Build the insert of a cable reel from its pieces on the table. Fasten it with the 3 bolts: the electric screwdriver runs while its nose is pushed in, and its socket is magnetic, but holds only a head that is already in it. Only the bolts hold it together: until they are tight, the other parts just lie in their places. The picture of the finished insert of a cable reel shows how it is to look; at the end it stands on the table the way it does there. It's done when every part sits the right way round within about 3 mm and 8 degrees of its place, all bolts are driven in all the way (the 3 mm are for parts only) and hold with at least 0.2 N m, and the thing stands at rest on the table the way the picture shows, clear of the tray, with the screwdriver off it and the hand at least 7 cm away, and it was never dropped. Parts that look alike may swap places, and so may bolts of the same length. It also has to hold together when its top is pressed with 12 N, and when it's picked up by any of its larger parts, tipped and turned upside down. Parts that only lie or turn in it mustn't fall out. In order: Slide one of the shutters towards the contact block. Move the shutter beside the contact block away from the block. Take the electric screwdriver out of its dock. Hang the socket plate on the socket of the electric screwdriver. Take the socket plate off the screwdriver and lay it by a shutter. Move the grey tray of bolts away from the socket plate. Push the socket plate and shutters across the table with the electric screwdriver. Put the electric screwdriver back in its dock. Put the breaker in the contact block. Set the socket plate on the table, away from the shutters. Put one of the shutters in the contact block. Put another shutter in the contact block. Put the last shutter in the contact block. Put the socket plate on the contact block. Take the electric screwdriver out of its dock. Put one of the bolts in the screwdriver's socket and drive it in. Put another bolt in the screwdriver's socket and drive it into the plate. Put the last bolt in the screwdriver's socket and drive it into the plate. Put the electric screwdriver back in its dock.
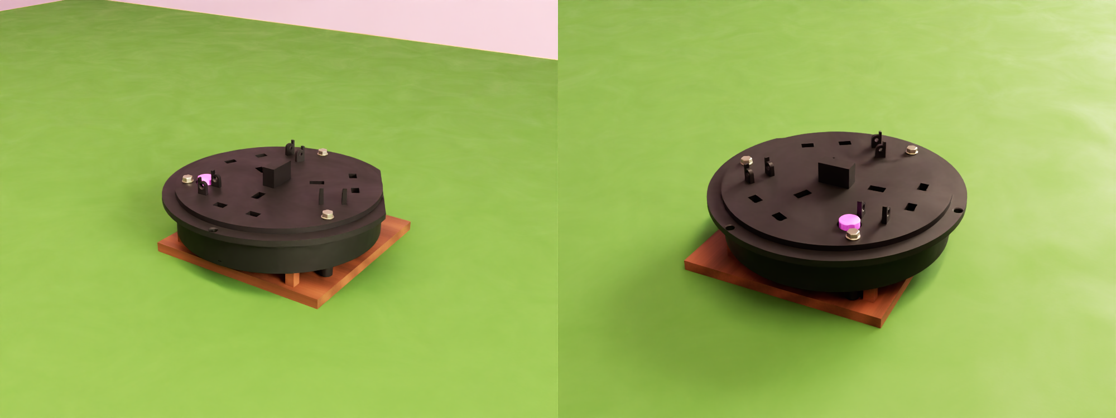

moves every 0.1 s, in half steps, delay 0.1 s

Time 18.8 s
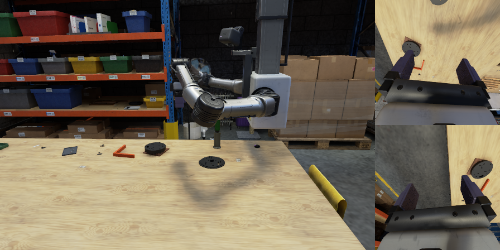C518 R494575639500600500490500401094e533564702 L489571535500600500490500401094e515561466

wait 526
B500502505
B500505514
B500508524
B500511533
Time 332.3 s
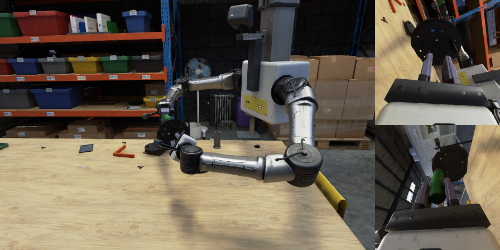C518 R472580514512500401500600500030e491563636 L486590468472500596552416515024e579589408

R500498500
hold
R500498500497500497500
hold
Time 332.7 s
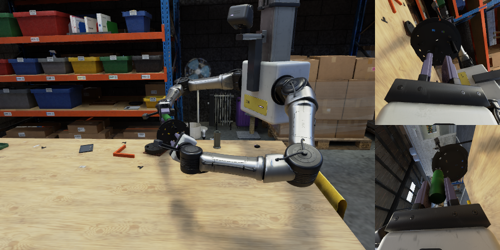C518 R472580514512499401500600499030e491563636 L486590468472500596552416515024e579589408

hold
hold
hold
hold
hold
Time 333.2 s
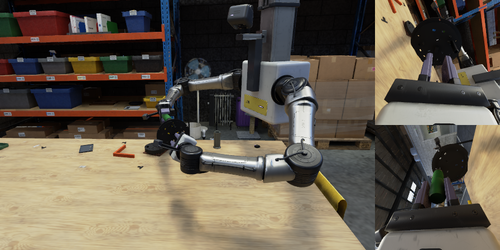C518 R472580514512499401501600499030e491564636 L486590468472500596552416515024e579589408

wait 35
L498502506
L497502510500502500500
L495502517
L493502525500502500500
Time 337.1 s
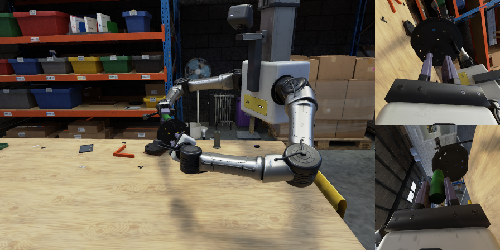C518 R472580514512499401501600499030e491564636 L485590470473500596552416514024e578590408

L494502531500502500500
L493502533500504500500
L492500531
L491500527
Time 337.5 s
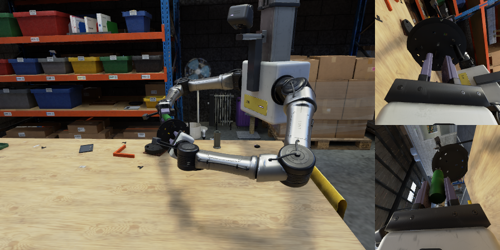C518 R472580514512499401501600499030e491564636 L484590477475500597553416513024e574591411

L493500519
L496500515
L497500512
L497500510
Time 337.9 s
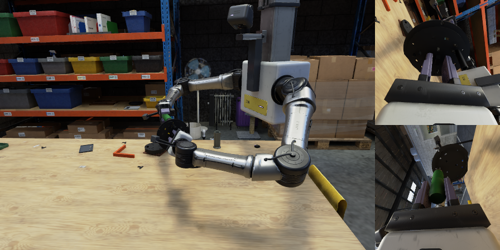C518 R472580514512499401501600499030e491564636 L483590480475500597553416513024e572592412

L498500508
L498500506
hold
hold
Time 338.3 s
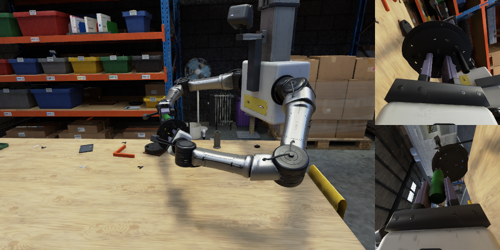C518 R472580514512499401501600499030e491564636 L482590481475500597553416513024e572592412

L498500499500502500476
hold
hold
hold
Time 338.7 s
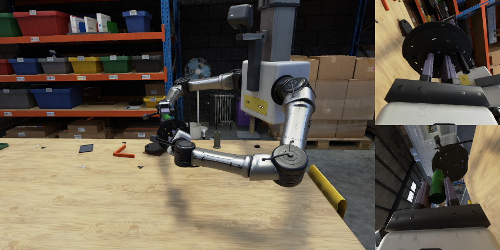C518 R472580514512499401501600499030e491564636 L482590481476500597553416513012e571592412

hold
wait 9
R498498501
R497496503
R498496508
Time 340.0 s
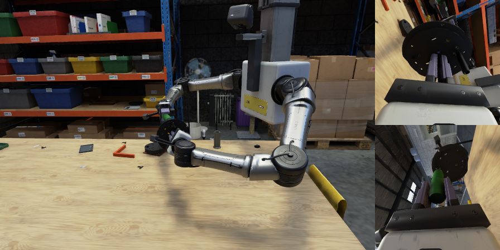C518 R472580514512499401501600499030e491563636 L482590481476500597553416513007e571592412

R497496512
R496498514
R496496515
R493496519
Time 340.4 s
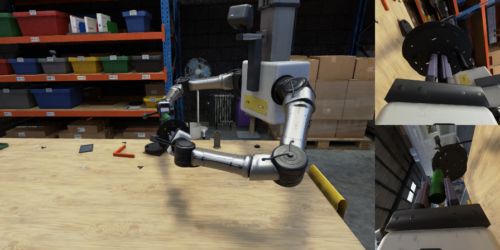C518 R471580517512499401501600499030e492563638 L482590481476500597553416513007e571592412

R492496521
R493498519
R493498517
R493498519 L501500498
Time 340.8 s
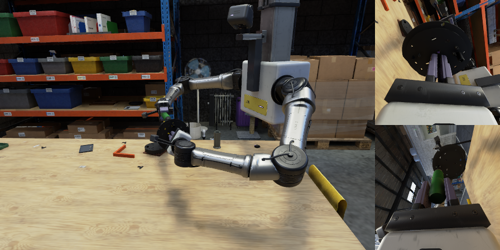C518 R470580521512500401501600500030e493562641 L482590482476500597553416513007e571592412

R492498521
R492498521
R495498519496500499500
R495498517
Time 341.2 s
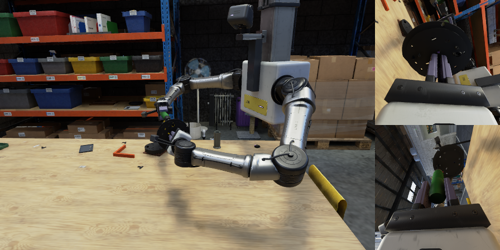C518 R468580525512499401501600499030e495561644 L482590481476500597553416513007e571592412

R494502515
R495500511e502488507
R495498509
R497498505
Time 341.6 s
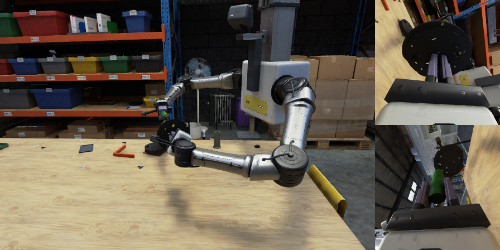C518 R467580528512498401501600498030e495560646 L482590481476500597553416513007e571592412

hold
hold
hold
hold
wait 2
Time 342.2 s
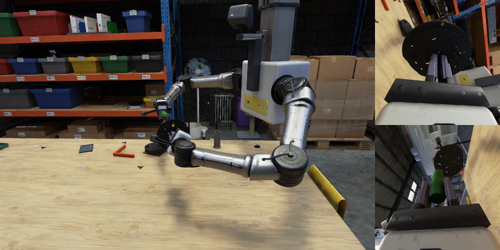C518 R467580529512498401501600498030e495560646 L482590481476500597553416513007e571592412

hold
hold
R500498500
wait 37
R499498502 L501500498
R496498507 L502500494
R493498517497502503500 L506500487497504503500
R486496527493510511500 L509502482490512506500
R480492536489518520500 L512502478483522508500
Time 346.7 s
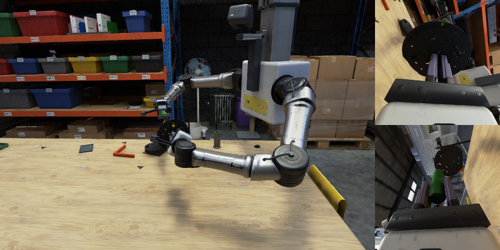C518 R466580531511498401499600497030e497561649 L483591479478501598554417513007e572591412

R472490542485526531500 L516504479476534512500
R465490546484534543500 L519506482469544516500
R462488550487540550500 L518506486463554521500
R464488550491542556500 L518508486461558523500
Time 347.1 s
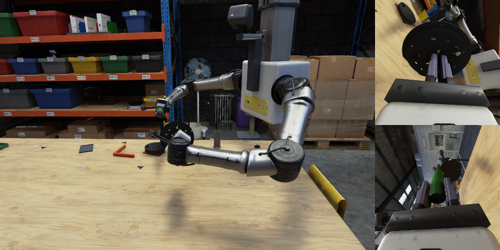C518 R460578540491488401472595491030e505572657 L487592475503519598566426512007e563584413

R464488550501542558500 L516506486461560523500e439450519
R464488550512542557500 L517506484460560525500
R462490548521542553500 L517504482464562528500
R462492548531542548500 L515506481467562530500
